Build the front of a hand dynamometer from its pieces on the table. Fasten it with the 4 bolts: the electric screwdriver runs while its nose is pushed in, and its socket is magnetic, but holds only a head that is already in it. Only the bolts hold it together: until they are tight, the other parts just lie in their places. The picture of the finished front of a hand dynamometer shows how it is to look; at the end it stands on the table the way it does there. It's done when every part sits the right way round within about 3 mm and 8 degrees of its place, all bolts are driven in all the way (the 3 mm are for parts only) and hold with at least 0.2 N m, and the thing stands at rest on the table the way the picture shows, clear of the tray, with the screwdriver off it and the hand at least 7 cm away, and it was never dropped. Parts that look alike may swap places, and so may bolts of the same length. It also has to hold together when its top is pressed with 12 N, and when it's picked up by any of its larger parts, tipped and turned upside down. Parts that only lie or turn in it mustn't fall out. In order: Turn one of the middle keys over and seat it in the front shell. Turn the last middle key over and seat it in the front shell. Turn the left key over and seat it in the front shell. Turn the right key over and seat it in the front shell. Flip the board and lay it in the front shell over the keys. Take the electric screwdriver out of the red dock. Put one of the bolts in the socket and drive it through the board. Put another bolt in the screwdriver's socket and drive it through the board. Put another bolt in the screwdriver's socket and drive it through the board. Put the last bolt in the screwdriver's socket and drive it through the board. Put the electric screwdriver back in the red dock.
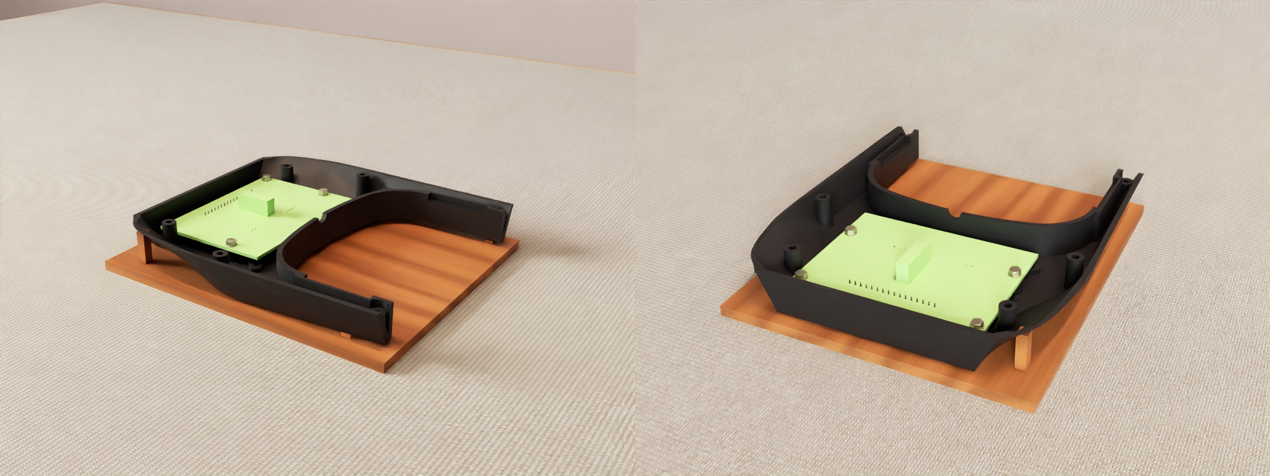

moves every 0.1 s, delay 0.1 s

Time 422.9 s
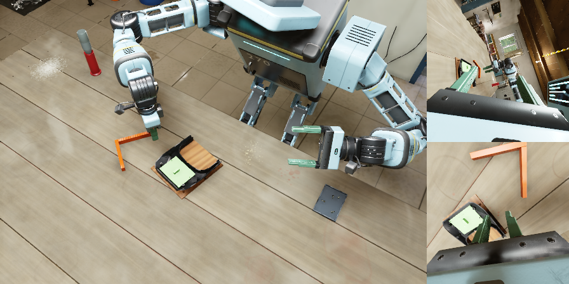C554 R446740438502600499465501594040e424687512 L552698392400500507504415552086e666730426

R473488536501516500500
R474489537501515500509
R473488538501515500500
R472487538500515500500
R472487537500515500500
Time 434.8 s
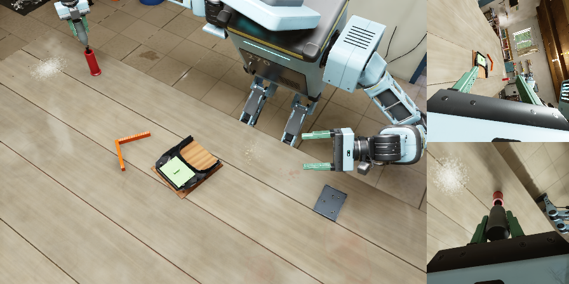C554 R370713542500600499589500545037e433681580 L562706391402521506485416553082e669730432

L500501500
L500500500500500500503
hold
L501500500500500500496
Re501496502
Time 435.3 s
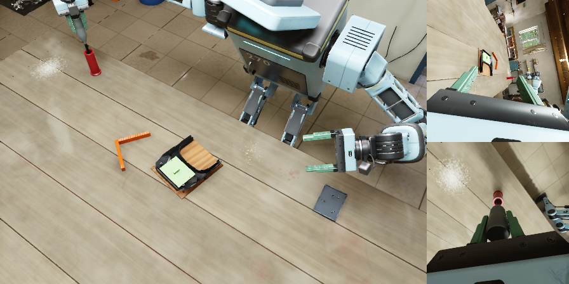C554 R370710542500600499589500545037e433681579 L563707391403525506482417553085e670729431

L500500500
hold
Re501496501
Le500503497
Re502495502
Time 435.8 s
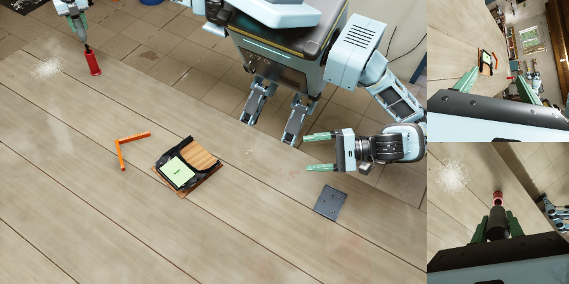C554 R370710542500600499589500545037e433679579 L563707391403525506482417553081e670728432

Le500503497
Re503488503
Le501503498
Re504484504
R501503499500500500500e504483503 Le501503498
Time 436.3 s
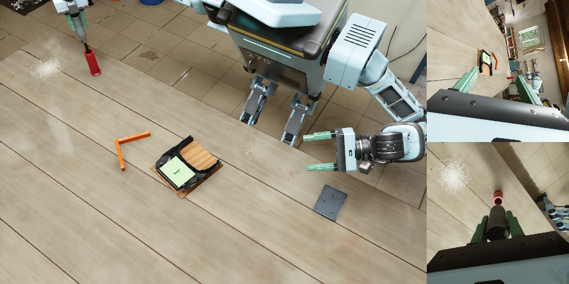C554 R370709543500600499590501545037e433678580 L563707391403525506482417553081e670728432

Re505479504
Re504482500
Re504478500
Re504482499
Re504479499
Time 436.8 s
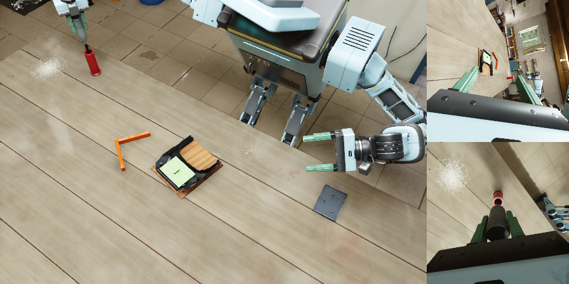C554 R370711542500600499589500545037e435669581 L564707391403525506482417553081e670729431

Re504479497
Re504478496
Re504479495
R500495501e504479494 L501502500500500499496
R500483500 L508510499500500493500
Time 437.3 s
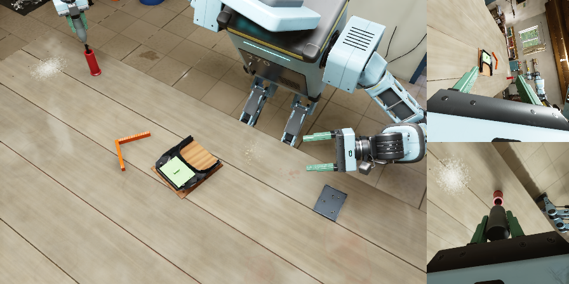C554 R370710542500600499590501545037e438658579 L563707391403525506482417553081e670729431

R500470500 L515518499499500486496
R500468500 L518522499499500483500
R500473500 L518523499500500482496
R500480500 L518523498500499482500
R500486500 L518524498499499482496
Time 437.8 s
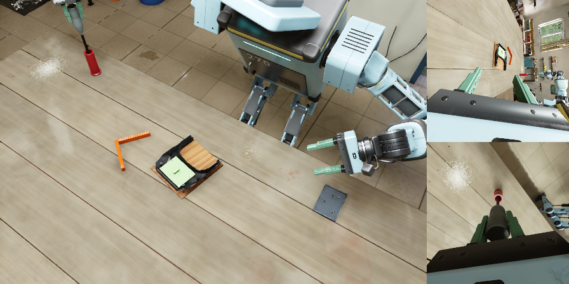C554 R370698542500600499589501545037e439650576 L571716391412547506463424553069e675722431

R501493500 L518524499499500482500
L519523499499500482496
L519522498499499482500
R500498500 L519522499499499482496
L519522499500500482500
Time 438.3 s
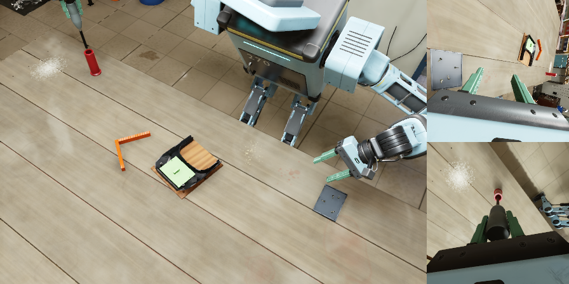C554 R370695542500600499590501545037e439649575 L581729390433574504439442554061e678714430

L519522498500500482496e503479492
L520522498499499482500
L520522498499499482496
R501500500 L520521499499499482500
L521520499499499482496
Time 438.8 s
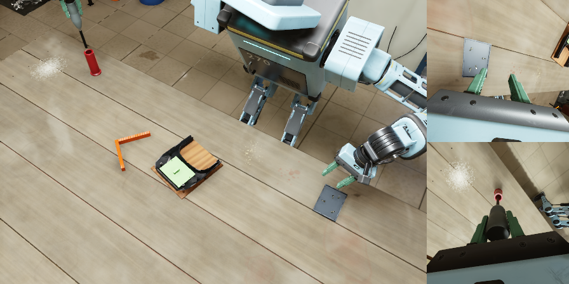C554 R370695542500600499590501545037e439648575 L591741389461592503423466553049e679704426

L520520500499500483500
L519520500499500484496
L517520500499499485500
L514519500499499488496
L510517500499500492500
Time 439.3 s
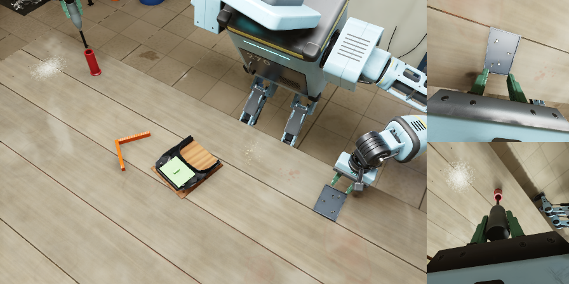C554 R370695542500600499590501545037e439648575 L602753389491600501415492553041e677694419

L507514500500500495496
L503510499
L501507499500500499496
L500504500
L500502500500500500496
